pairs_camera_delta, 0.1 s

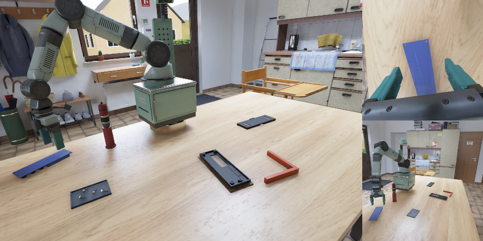R -517 93 817, 6 93 37, 85 15 -51, 88. Camera 1195, -6 -93 -37

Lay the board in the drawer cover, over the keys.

position x=-7 y=+17 z=+10 rotation rx=+0.0 ry=-0.1 rz=+0.2
